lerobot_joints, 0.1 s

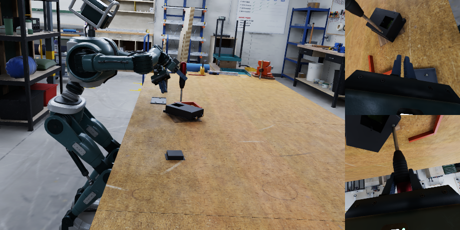R joints 96 28 -87 113 -133 81 -102, 536 -31 205, 77 13 -63, -17 99 0, 33. L joints 65 62 -71 122 -91 49 -61, 430 109 92, 26 -67 -70, -83 22 -52, 9. Torso joints 269. Base. Camera 429 -1713 511, 3 95 -30, 100 -1 6
{"right_j1.pos": 96.1, "right_j2.pos": 27.7, "right_j3.pos": -86.9, "right_j4.pos": 112.6, "right_j5.pos": -132.7, "right_j6.pos": 80.7, "right_j7.pos": -101.8, "right_grip.pos": 30, "left_j1.pos": 65.5, "left_j2.pos": 61.7, "left_j3.pos": -71.0, "left_j4.pos": 122.2, "left_j5.pos": -90.9, "left_j6.pos": 48.7, "left_j7.pos": -60.7, "left_grip.pos": 8, "t1.pos": 269.2, "forward.pos": 0.0, "left.pos": 0.0, "turn_left.pos": 0.0}

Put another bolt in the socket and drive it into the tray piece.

{"right_j1.pos": 98.3, "right_j2.pos": 27.2, "right_j3.pos": -85.2, "right_j4.pos": 112.6, "right_j5.pos": -129.9, "right_j6.pos": 82.4, "right_j7.pos": -102.6, "right_grip.pos": 0, "left_j1.pos": 70.7, "left_j2.pos": 58.0, "left_j3.pos": -73.9, "left_j4.pos": 122.5, "left_j5.pos": -95.5, "left_j6.pos": 62.4, "left_j7.pos": -67.2, "left_grip.pos": 9, "t1.pos": 269.4, "forward.pos": 0.0, "left.pos": 0.0, "turn_left.pos": 0.0}
